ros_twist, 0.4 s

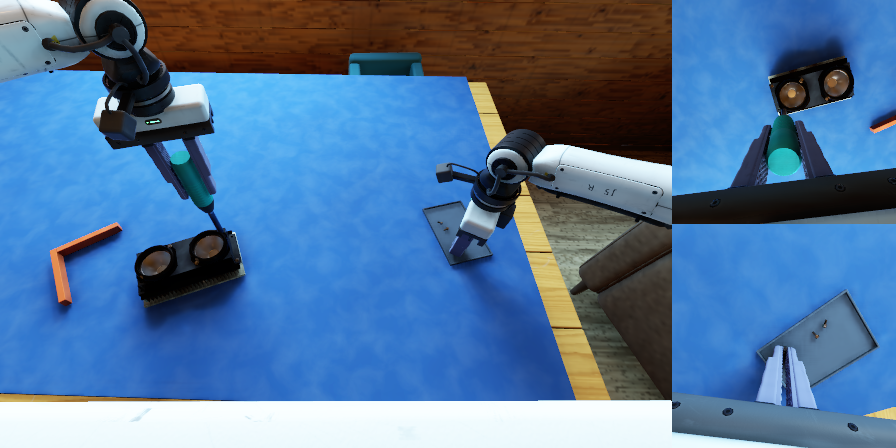R 478 -255 16, 0 1 -100, 87 -49 0, 6. L 494 230 190, 0 0 -100, -24 97 0, 33. Base. Head 0 56. Camera 140 0 603, 56 0 -83, 0 -100 0

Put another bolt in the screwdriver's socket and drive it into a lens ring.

right_twist: {linear: {x: 0.003, y: -0.001, z: -0.002}, angular: {x: 0.00, y: 0.00, z: 0.00}}
right_gripper: {position: 0.010}
left_twist: {linear: {x: 0.000, y: 0.000, z: 0.000}, angular: {x: 0.00, y: 0.00, z: 0.00}}
left_gripper: {position: 0.000}
cmd_vel: {linear: {x: 0.000, y: 0.000}, angular: {z: 0.000}}
head: {pan: 0.00, tilt: 0.00}
